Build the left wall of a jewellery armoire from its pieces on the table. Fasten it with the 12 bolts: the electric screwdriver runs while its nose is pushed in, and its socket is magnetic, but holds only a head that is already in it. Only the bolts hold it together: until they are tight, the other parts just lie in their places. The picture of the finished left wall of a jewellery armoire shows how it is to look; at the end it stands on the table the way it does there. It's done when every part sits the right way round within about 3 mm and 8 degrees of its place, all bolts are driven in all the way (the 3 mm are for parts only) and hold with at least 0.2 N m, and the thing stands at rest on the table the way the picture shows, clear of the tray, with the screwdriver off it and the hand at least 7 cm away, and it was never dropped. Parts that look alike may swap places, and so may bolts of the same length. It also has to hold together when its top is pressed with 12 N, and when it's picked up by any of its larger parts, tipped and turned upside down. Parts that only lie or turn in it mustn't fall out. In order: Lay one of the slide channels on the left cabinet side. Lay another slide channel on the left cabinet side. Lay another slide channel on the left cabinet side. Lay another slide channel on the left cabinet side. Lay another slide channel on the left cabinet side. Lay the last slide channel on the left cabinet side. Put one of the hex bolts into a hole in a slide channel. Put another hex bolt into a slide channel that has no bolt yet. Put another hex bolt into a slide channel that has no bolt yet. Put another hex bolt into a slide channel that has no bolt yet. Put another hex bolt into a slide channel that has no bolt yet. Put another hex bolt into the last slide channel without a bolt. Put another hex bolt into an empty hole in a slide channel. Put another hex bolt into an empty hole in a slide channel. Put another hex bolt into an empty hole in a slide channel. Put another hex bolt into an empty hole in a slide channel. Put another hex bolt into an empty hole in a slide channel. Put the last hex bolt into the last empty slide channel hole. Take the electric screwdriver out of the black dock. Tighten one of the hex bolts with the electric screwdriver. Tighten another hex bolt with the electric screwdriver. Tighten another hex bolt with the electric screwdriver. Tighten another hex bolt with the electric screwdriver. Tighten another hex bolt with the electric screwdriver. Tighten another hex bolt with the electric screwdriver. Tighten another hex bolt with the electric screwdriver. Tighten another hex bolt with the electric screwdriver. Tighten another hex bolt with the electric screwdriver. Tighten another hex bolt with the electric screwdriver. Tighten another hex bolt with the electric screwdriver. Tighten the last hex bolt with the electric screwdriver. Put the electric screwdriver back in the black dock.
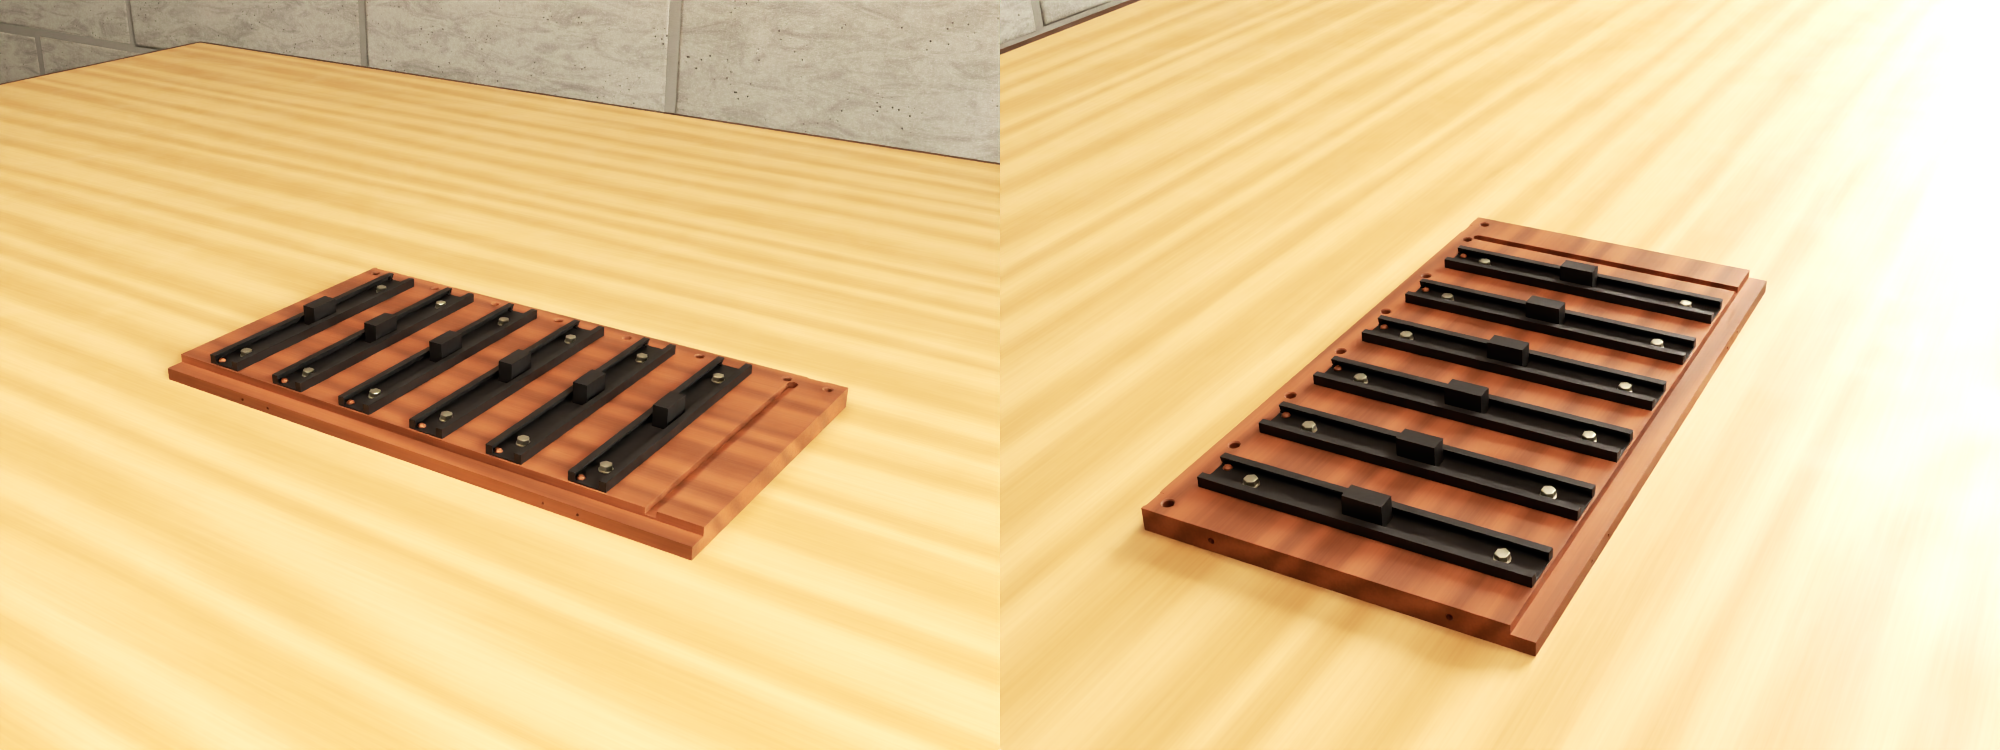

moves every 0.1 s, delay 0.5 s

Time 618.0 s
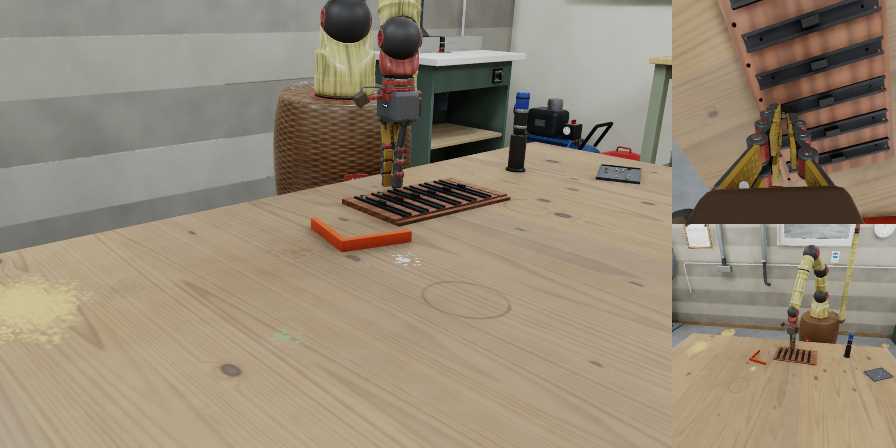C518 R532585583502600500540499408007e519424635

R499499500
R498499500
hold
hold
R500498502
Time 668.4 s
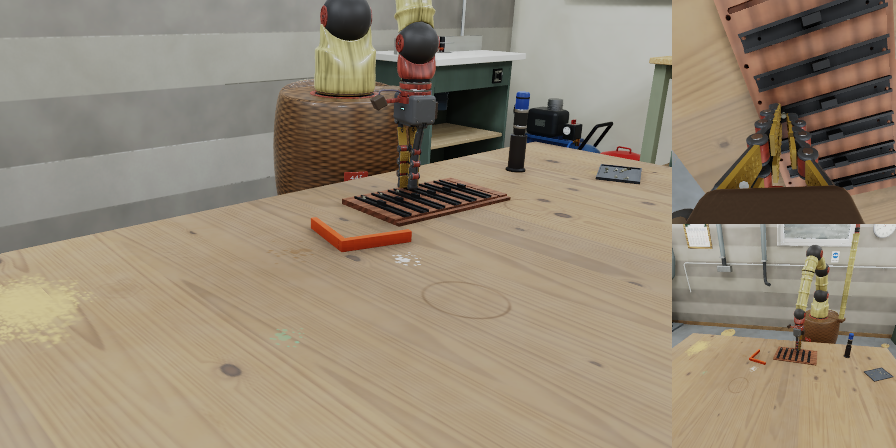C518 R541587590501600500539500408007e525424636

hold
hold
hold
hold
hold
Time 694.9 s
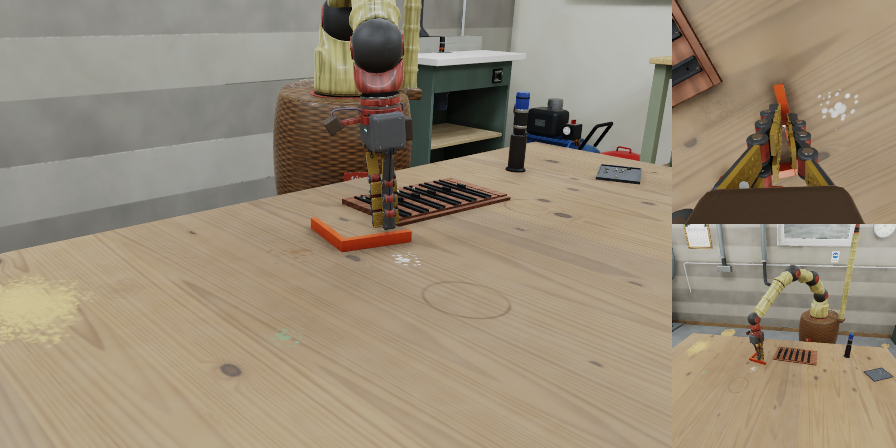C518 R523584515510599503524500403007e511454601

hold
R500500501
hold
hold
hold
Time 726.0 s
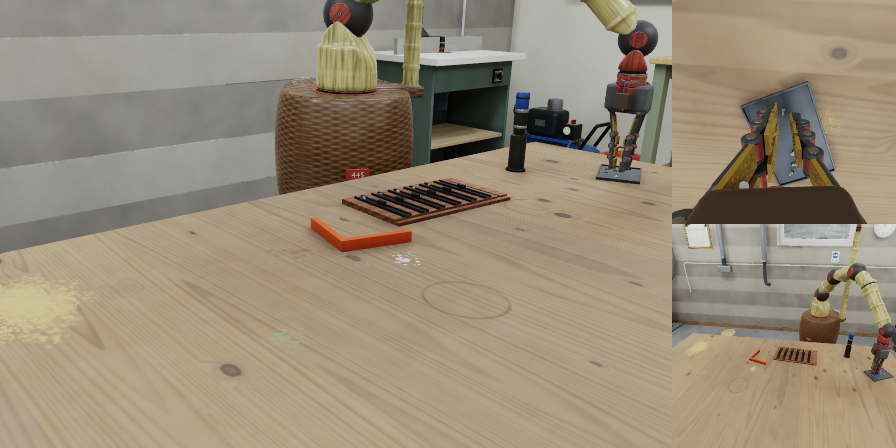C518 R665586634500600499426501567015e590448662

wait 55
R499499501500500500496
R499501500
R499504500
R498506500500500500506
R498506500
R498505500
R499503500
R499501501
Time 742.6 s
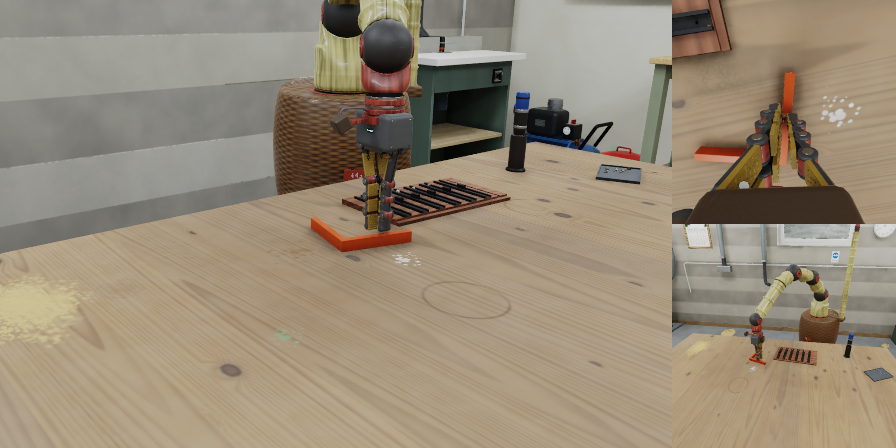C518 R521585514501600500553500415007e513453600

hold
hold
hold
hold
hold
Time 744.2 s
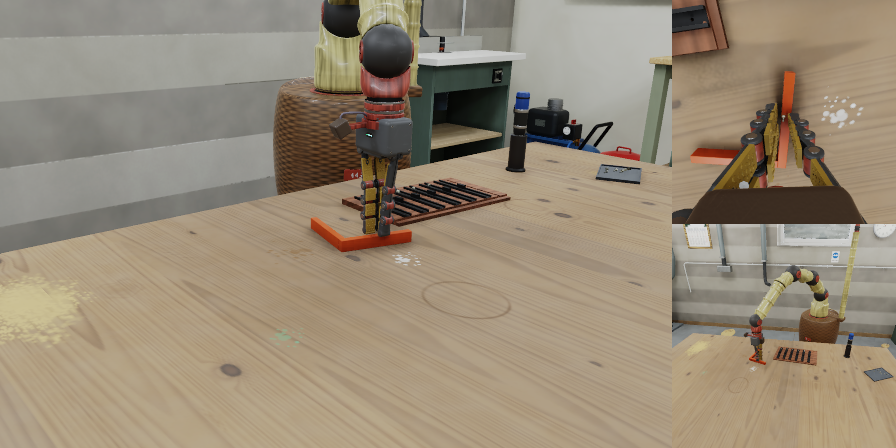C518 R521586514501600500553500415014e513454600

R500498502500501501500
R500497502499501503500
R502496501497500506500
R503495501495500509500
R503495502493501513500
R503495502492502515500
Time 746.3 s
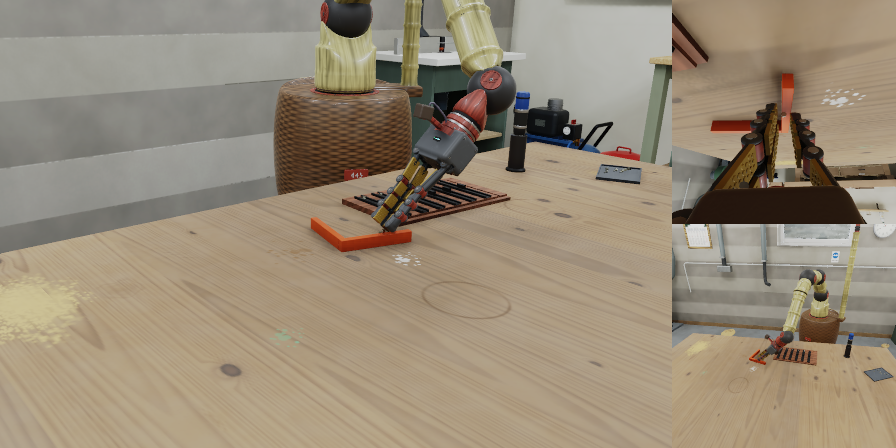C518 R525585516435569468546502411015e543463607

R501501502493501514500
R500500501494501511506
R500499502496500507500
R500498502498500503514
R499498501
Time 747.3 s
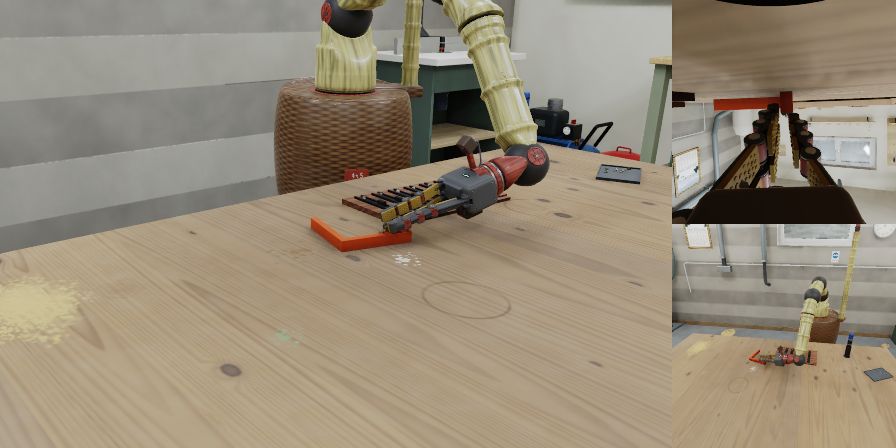C518 R527587517413529459542500409011e555486605

hold
hold
hold
hold
hold
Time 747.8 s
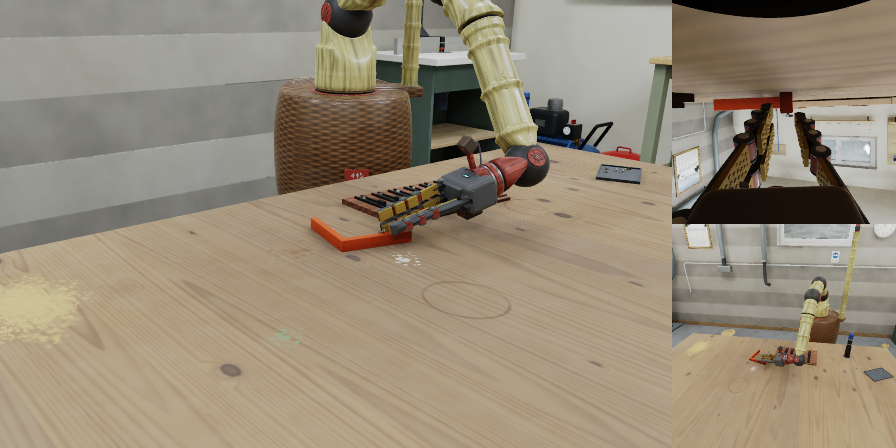C518 R527587517413529460542501409021e555486605

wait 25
R498499500
R497499500
R495499499500501500500
R495499498
R495499498
R497499499
R498499500
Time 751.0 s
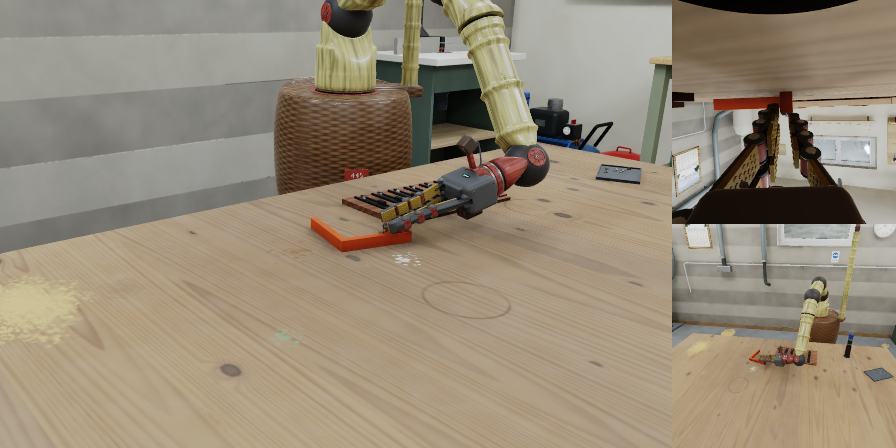C518 R527587516413529460542501409011e554486605

R498499501
hold
hold
hold
hold
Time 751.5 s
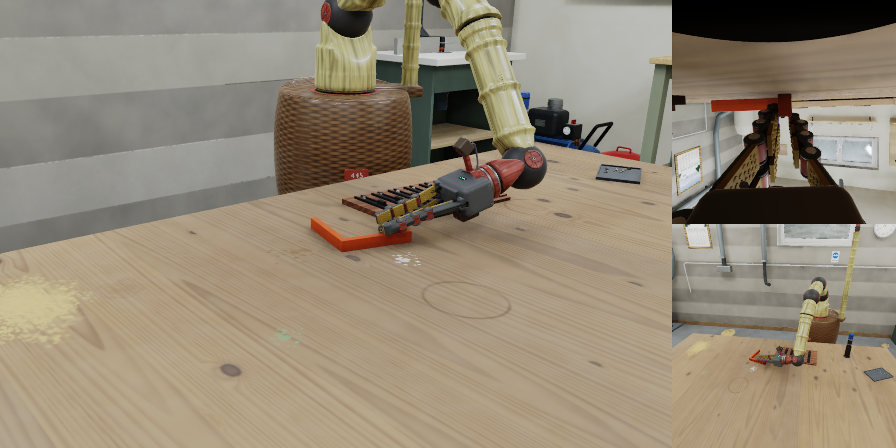C518 R525588515413529460542501409011e553487604

hold
hold
hold
hold
hold
hold
hold
hold
hold
hold
hold
hold
hold
hold
hold
hold
R499498501
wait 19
R499498501500500499496
hold
hold
hold
hold
hold
hold
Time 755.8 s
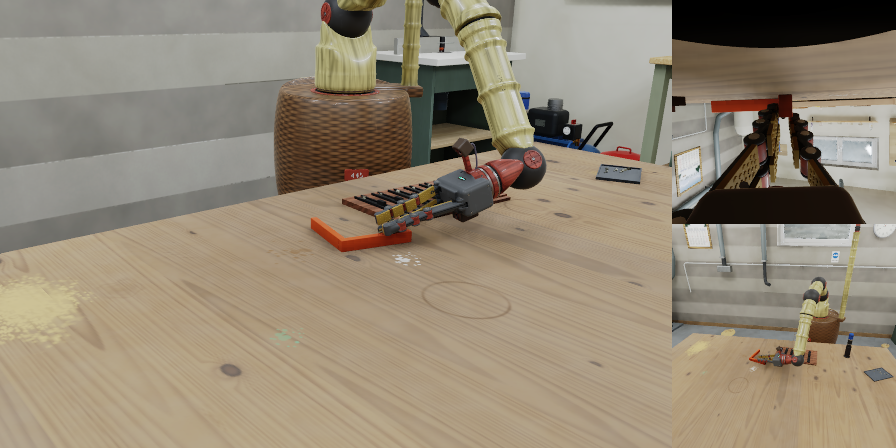C518 R525587515413529460542500409011e553486604

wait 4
R499497501
R499495501
R498491502
R498488503
R498484504
R500481506500500499500
R503483513502500496500
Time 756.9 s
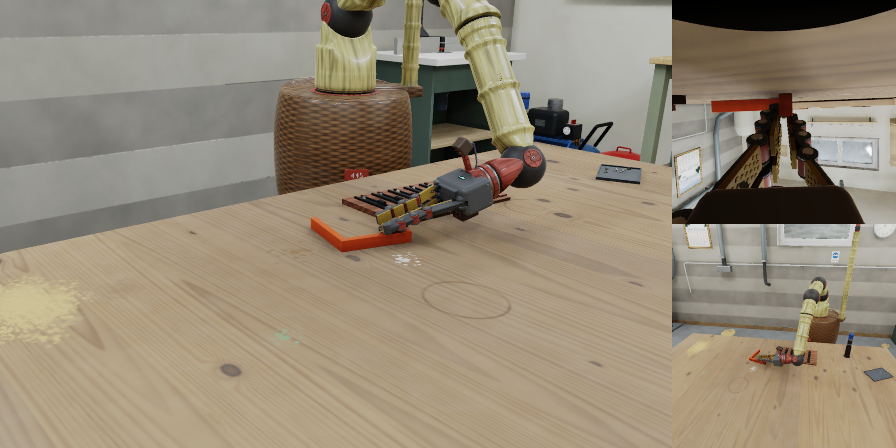C518 R525587516413529460542500409007e553486604

R507486521504500492500
R511491531505501488500
R513496539507501485500
R515499543508501483500e498458519
R516500546508501481500
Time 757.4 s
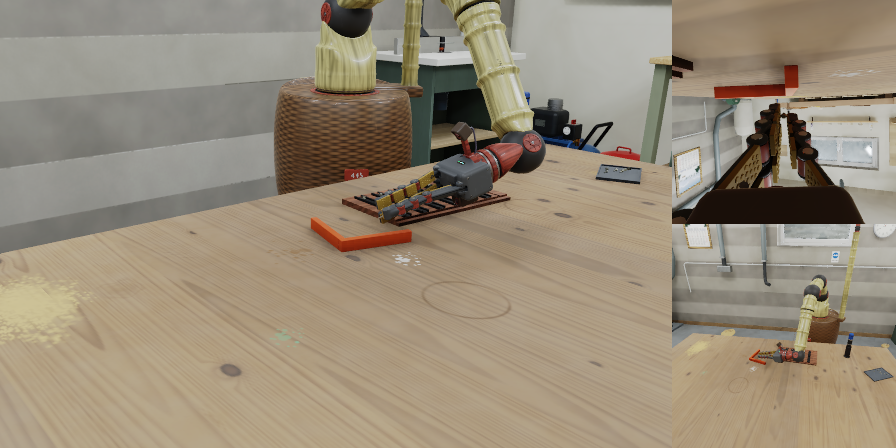C518 R525580519414532460542501409007e553477607

R516501546508501481500
R515504547510501481500
R517501546509500481500
R519500546509500481500
R519501547509501482500
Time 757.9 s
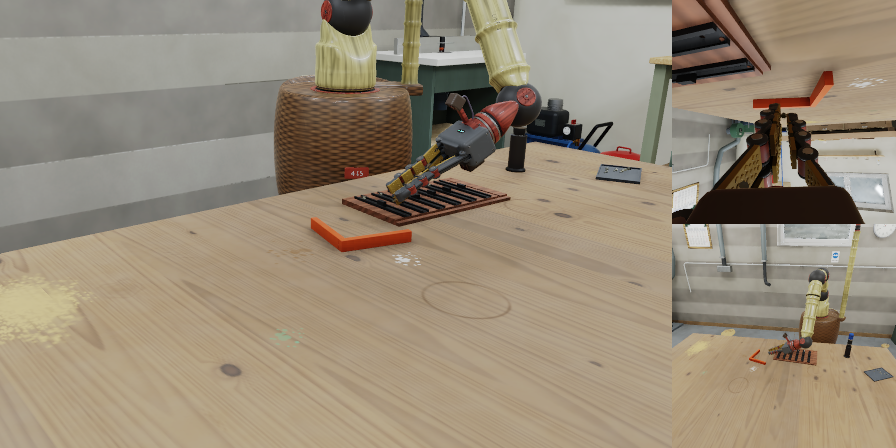C518 R533577539426558465542499409007e551454618

R519501545510501482500
R518501545510501481500
R518500545509501481500
R517499546509501481500
R516499545509500481500
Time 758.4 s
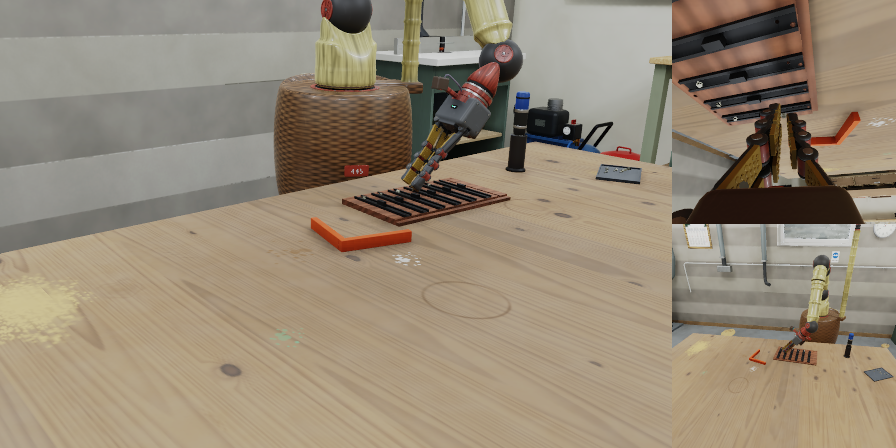C518 R543579564449583476542499409007e545435632

R516500544509500481500
R516502541509500483500e488490509
R513505533507500486500
R509508524506500489500
R504509514504501493500
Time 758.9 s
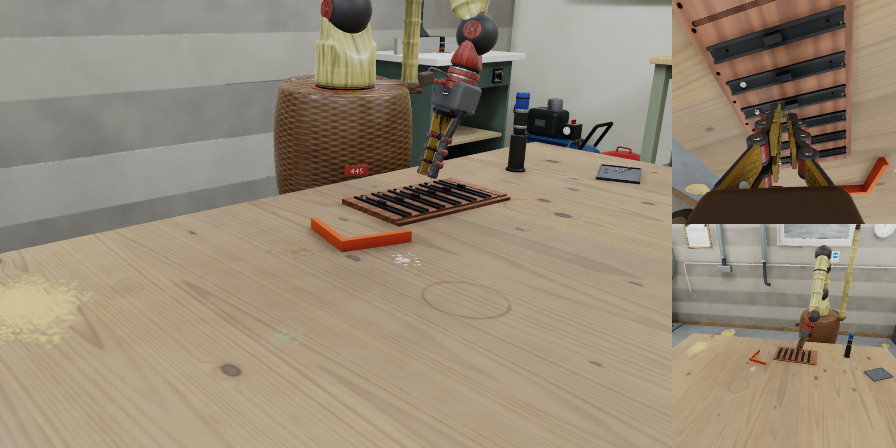C518 R552579588479597490542499409007e537423642

R501510507
R500506503
R500502501
hold
hold
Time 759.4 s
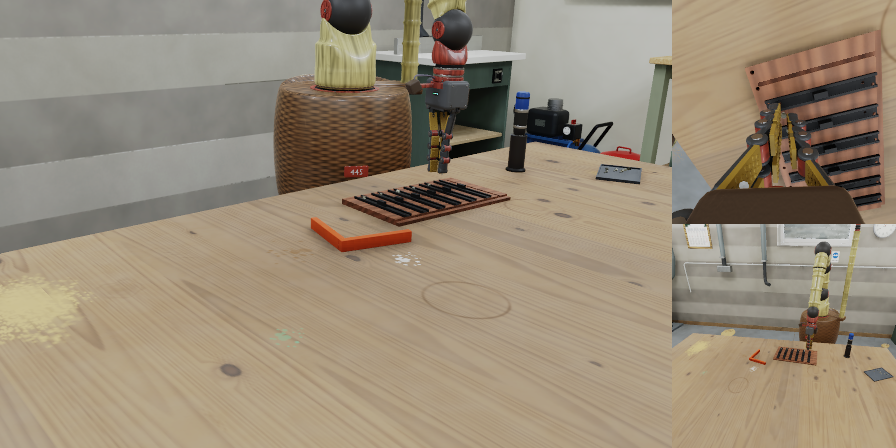C518 R558582603500600500541500409007e534420645

hold
hold
hold
hold
hold
hold
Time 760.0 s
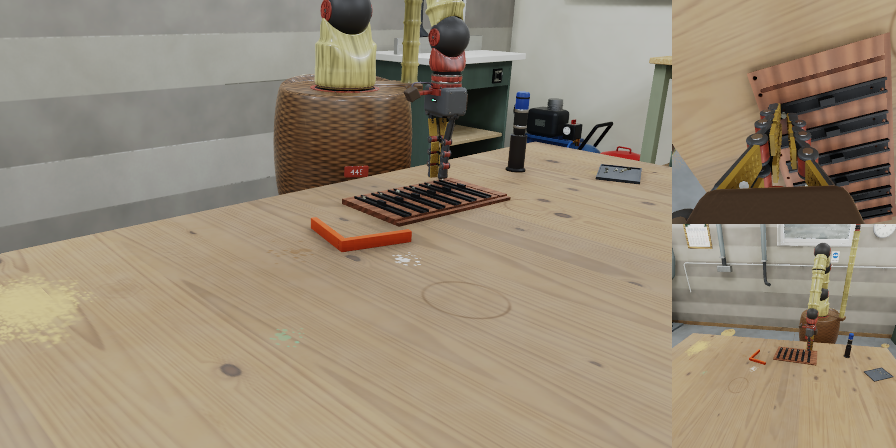C518 R558585603501600501541500409007e534421644

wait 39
R499500500
R499501500
R499502500
R500502500
R500501500
R499500501
hold
hold
hold
R499499502
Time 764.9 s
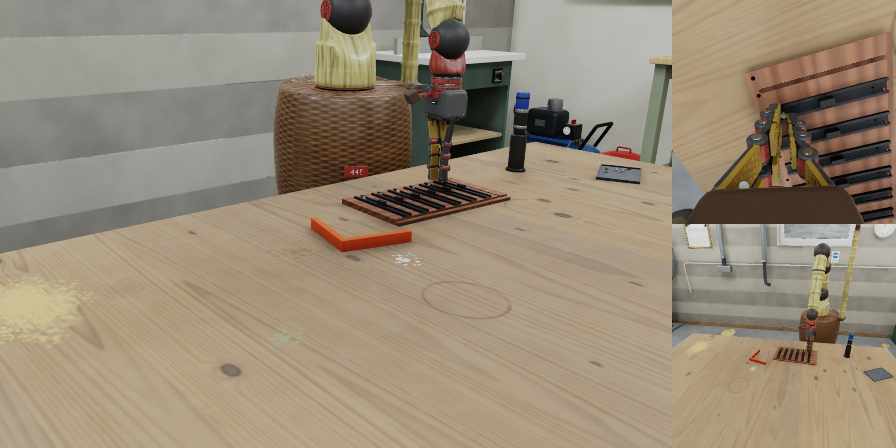C518 R558586603501600501541500409007e535422642

hold
R500499501
R500499500
R499500499
hold
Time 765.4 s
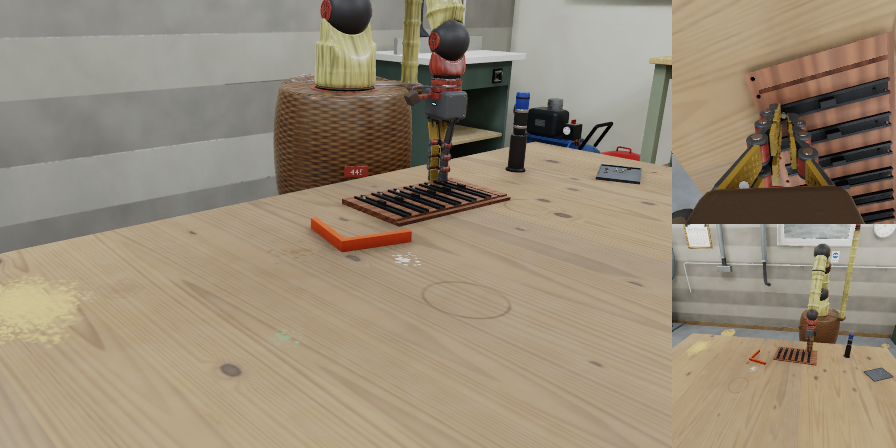C518 R558587603501600501541500409007e535423642

hold
R499499501
hold
hold
hold
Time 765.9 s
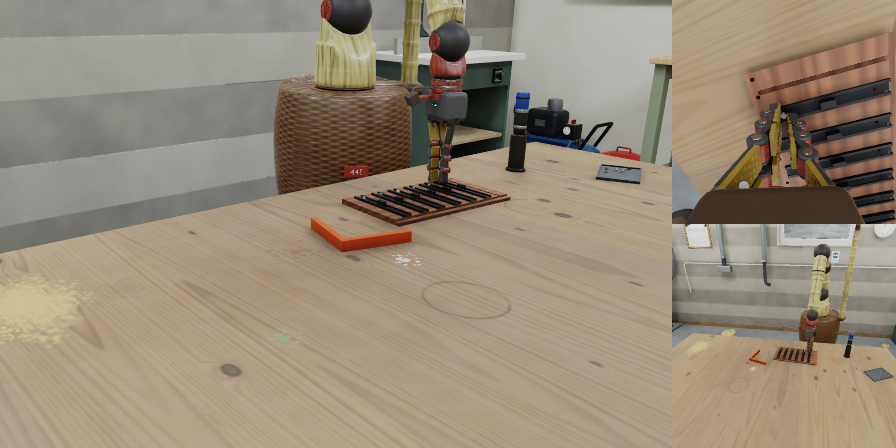C518 R558587603501600501541500409007e535423642

hold
R499499501
hold
hold
hold
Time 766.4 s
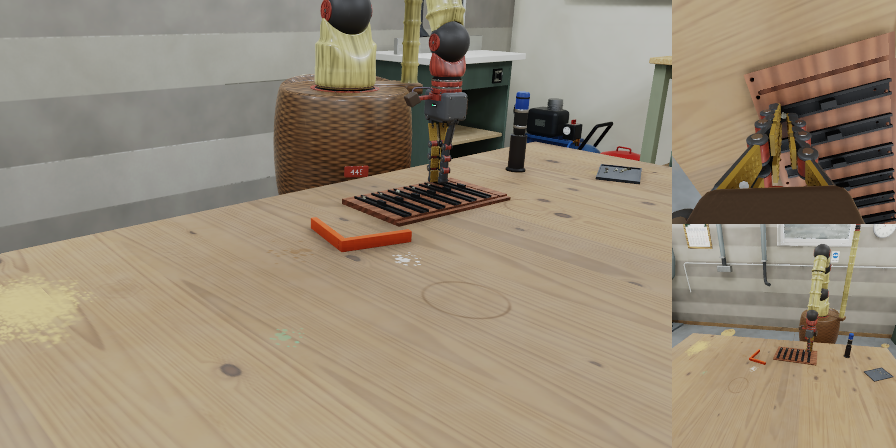C518 R558587603501600501541500409007e535423642

hold
hold
hold
hold
hold
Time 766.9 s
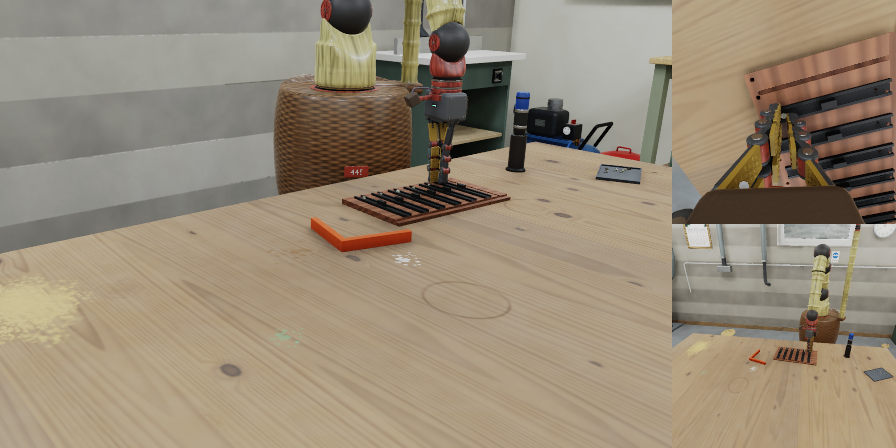C518 R558587603501600501541500409007e535423642

hold
hold
hold
hold
hold
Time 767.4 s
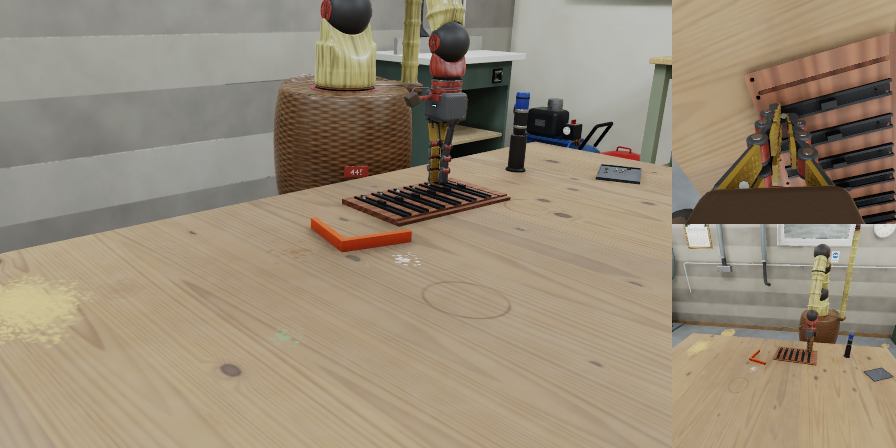C518 R558587603501600501541500409007e535423642

hold
hold
hold
hold
hold
hold
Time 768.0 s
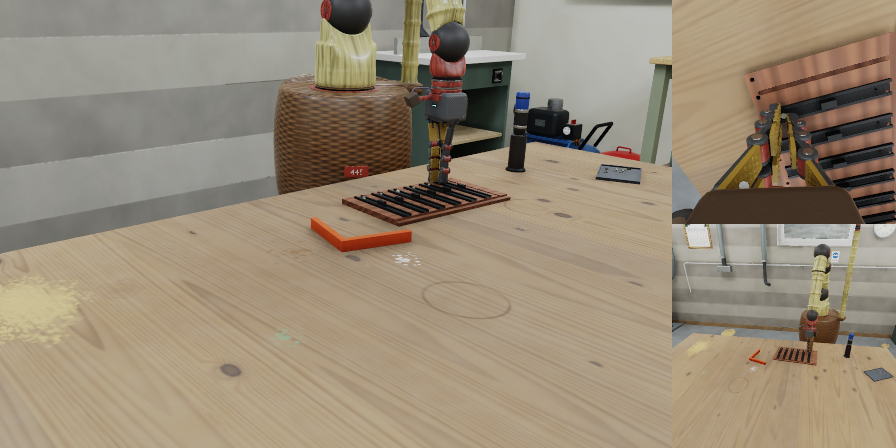C518 R558587603501600501541500409007e535423642

hold
hold
hold
hold
hold
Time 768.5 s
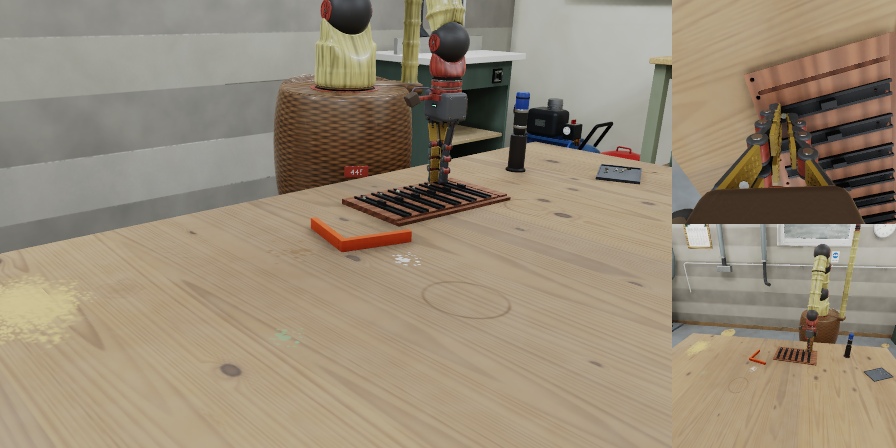C518 R558587603501600501541500409007e535423642

hold
hold
hold
hold
hold
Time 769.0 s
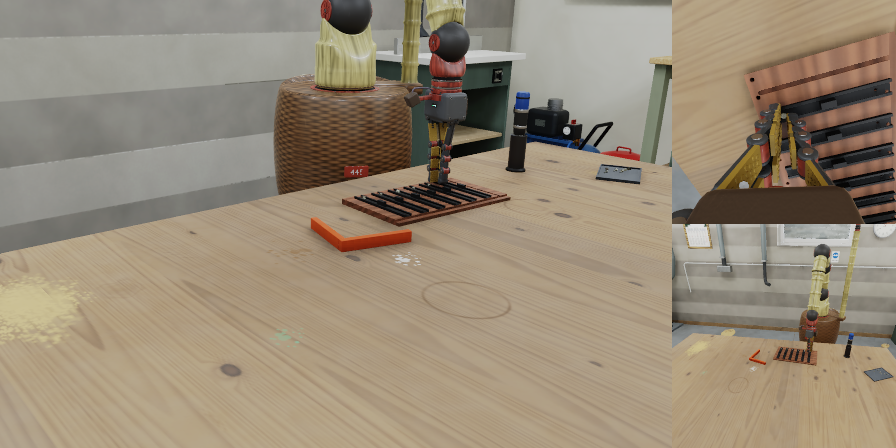C518 R558587603501600501541500409007e535423642

hold
hold
hold
hold
hold
hold
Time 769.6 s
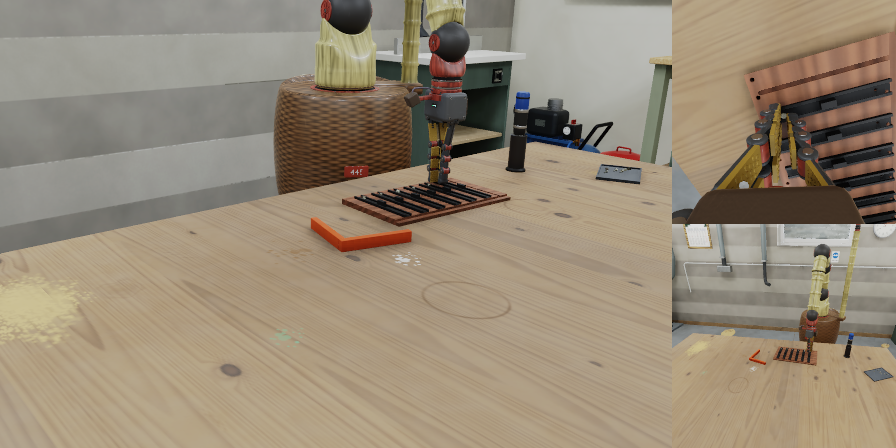C518 R558587603501600501541500409007e535423642

hold
hold
hold
hold
hold
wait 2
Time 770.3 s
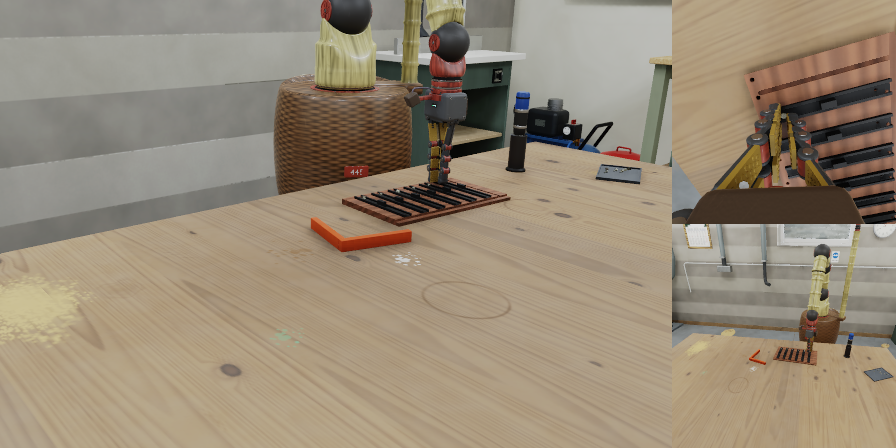C518 R558587603501600501541500409007e535423642

hold
hold
hold
hold
hold
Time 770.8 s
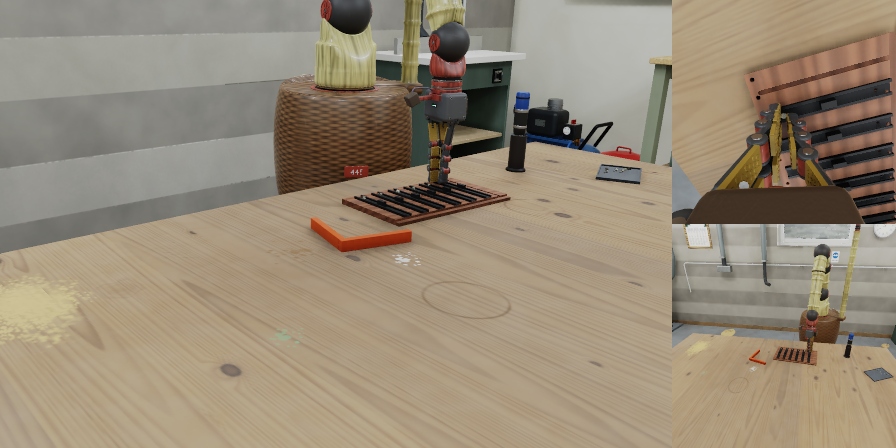C518 R558587603501600501541500409007e535423642

hold
hold
hold
hold
hold
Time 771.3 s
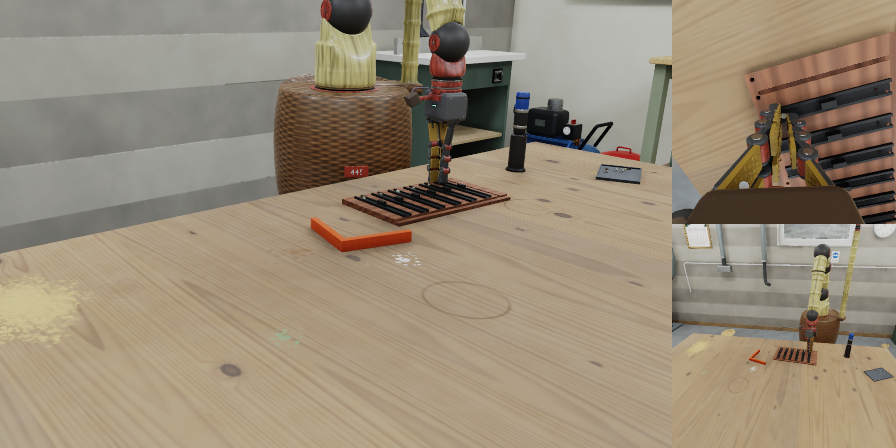C518 R558587603501600501541500409007e535423642

hold
hold
hold
hold
hold
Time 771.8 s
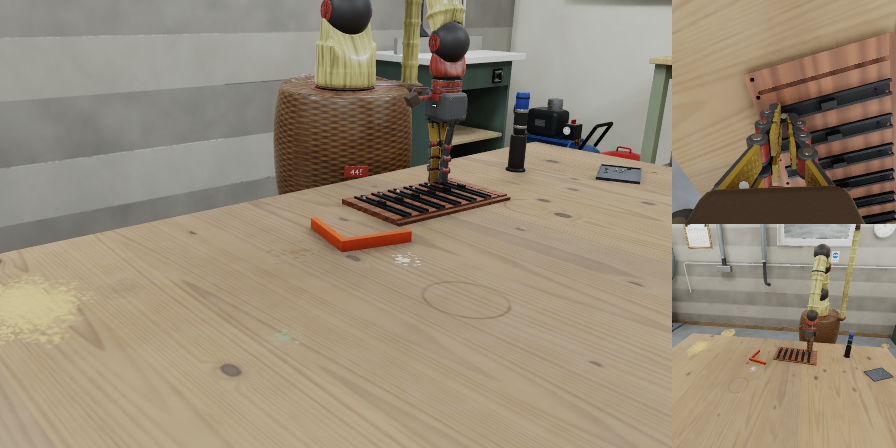C518 R558587603501600501541500409007e535423642

hold
hold
hold
hold
hold
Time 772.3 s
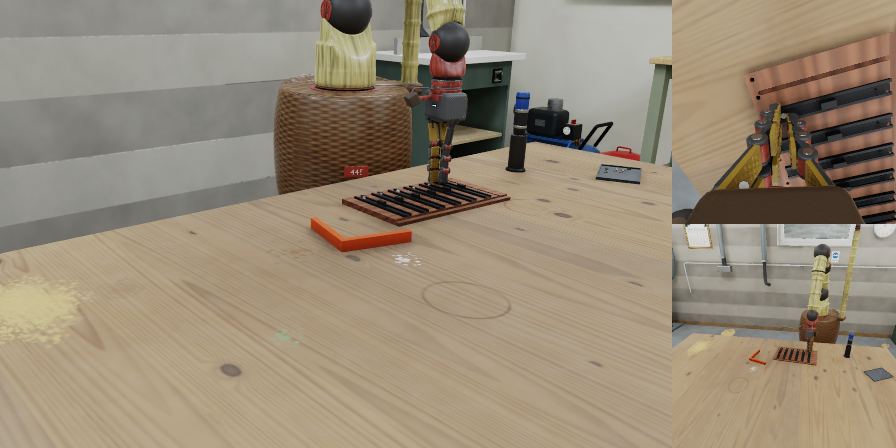C518 R558587603501600501541500409007e535423642

hold
hold
hold
hold
hold
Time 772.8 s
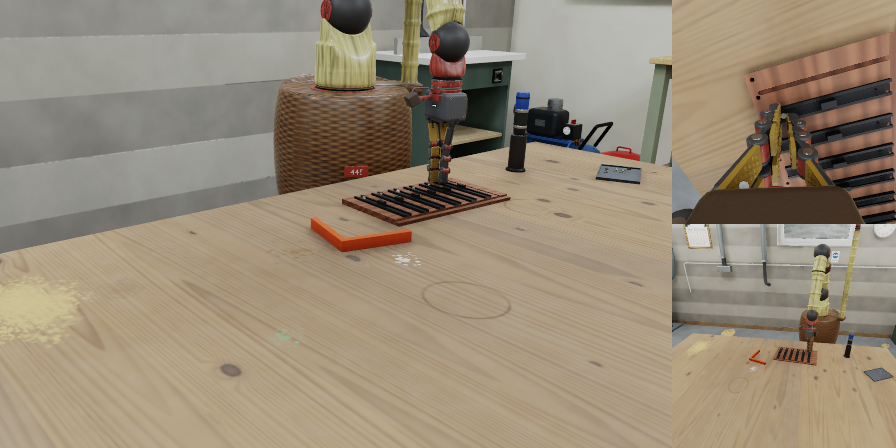C518 R558587603501600501541500409007e535423642

hold
hold
hold
hold
hold
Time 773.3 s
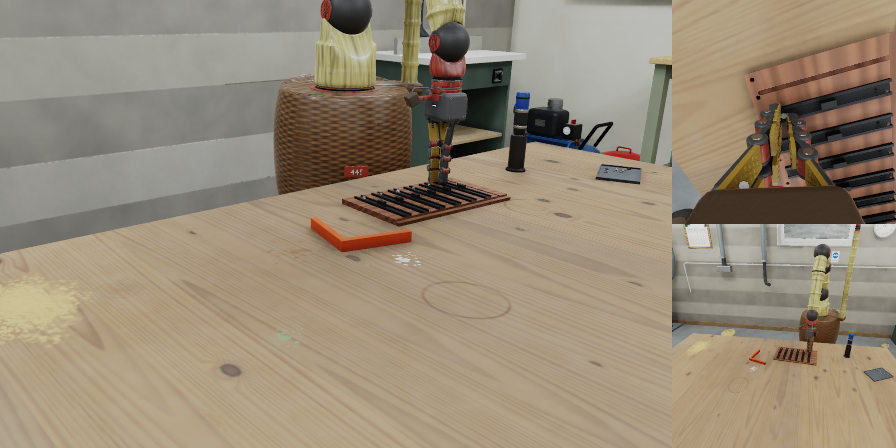C518 R558587603501600501541500409007e535423642

hold
hold
hold
hold
hold
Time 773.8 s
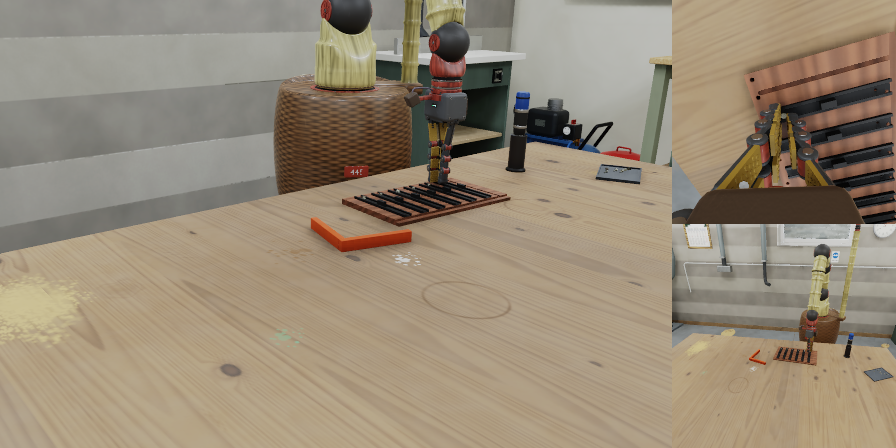C518 R558587603501600501541500409007e535423642

hold
hold
hold
hold
hold
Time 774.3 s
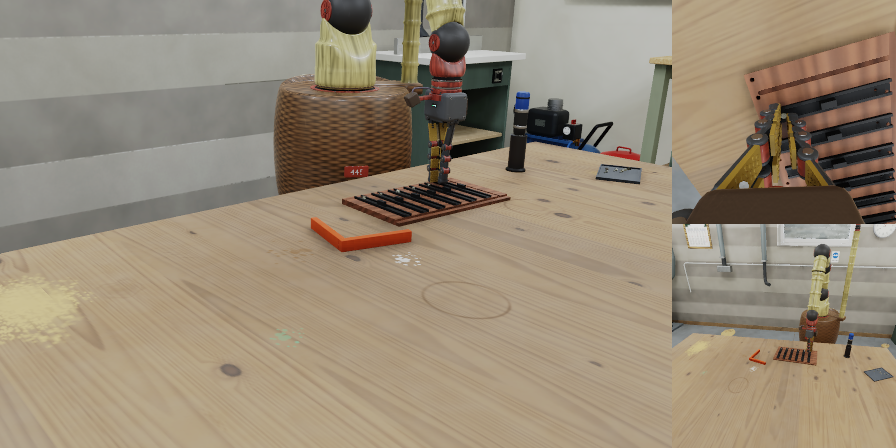C518 R558587603501600501541500409007e535423642

hold
hold
hold
hold
hold
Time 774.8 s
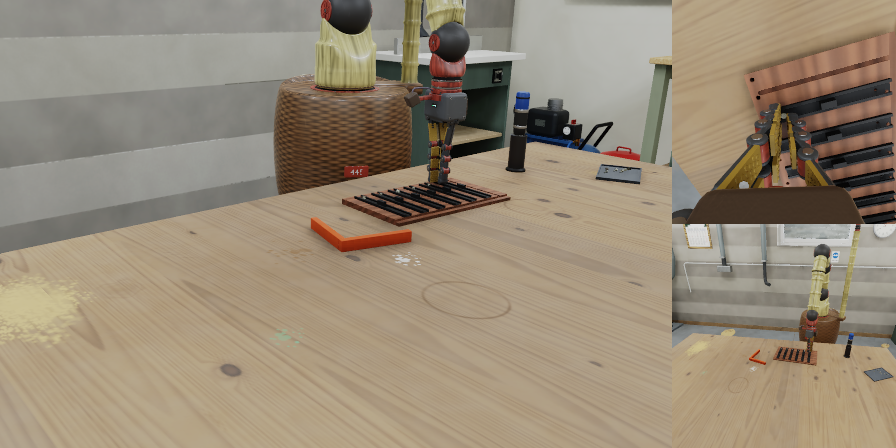C518 R558587603501600501541500409007e535423642

hold
hold
hold
hold
hold
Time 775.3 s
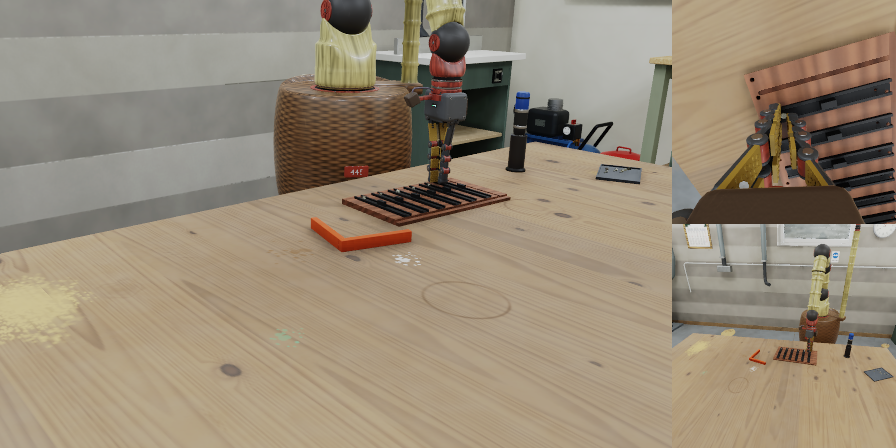C518 R558587603501600501541500409007e535423642

hold
hold
hold
hold
hold
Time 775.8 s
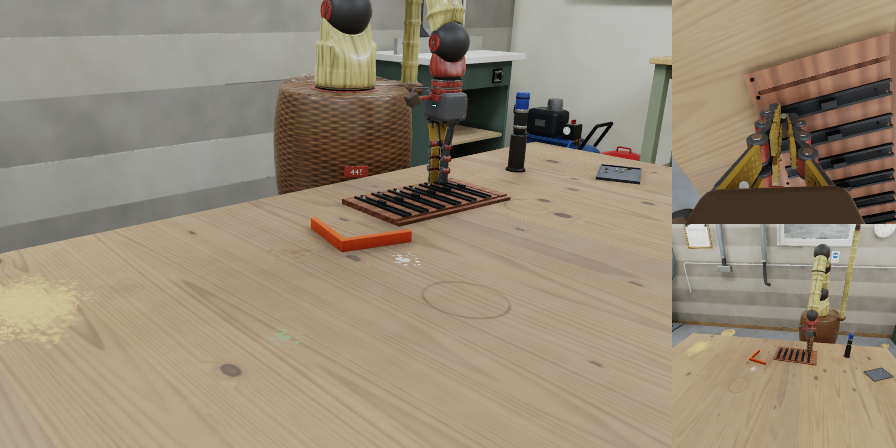C518 R558587603501600501541500409007e535423642

hold
hold
hold
hold
hold
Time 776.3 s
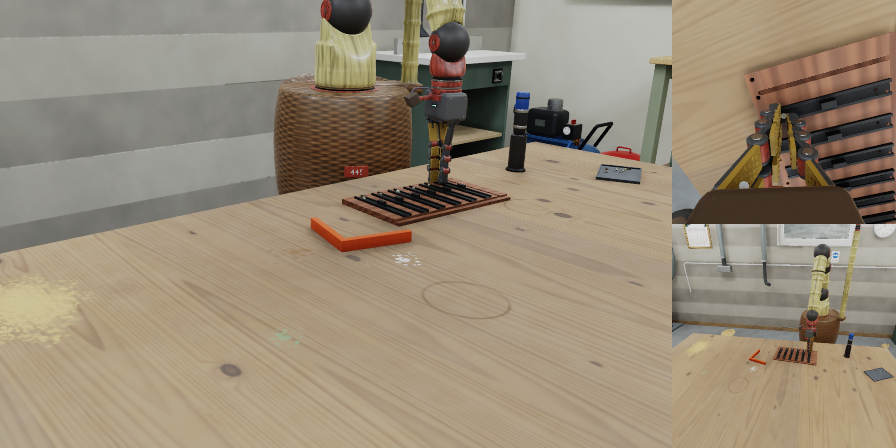C518 R558587603501600501541500409007e535423642

hold
hold
hold
hold
hold
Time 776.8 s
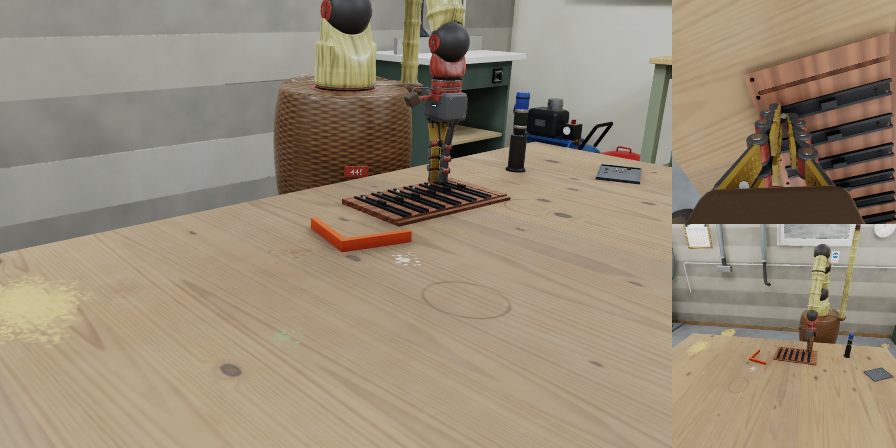C518 R558587603501600501541500409007e535423642

hold
R499499501500499499505
hold
R499499501500500500500
hold
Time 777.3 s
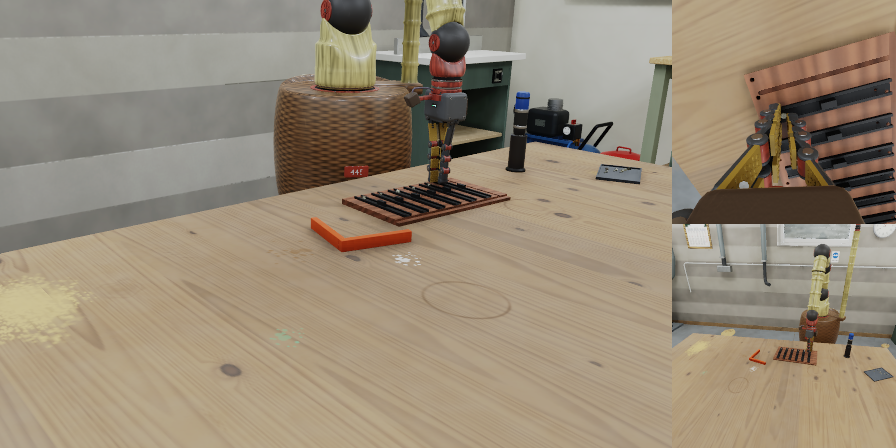C518 R558587603501600501541500409007e535423642

hold
R498499501500500500497
hold
R499497501
R500494500
